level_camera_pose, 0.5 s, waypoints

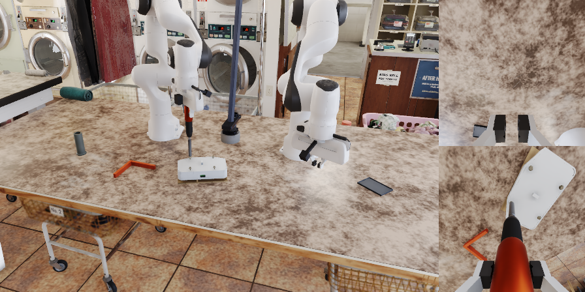R -130 532 1406, -1 100 -1, 54 0 -84, 35. L 334 606 1100, 0 100 0, -73 0 68, 12. Camera 808, 0 44 90, 100 0 0
R467633601499600499554500416035 L584651525500600500427500568012

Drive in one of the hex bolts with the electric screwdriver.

R468631602499600500554500416001 L584651525500600500427499569012
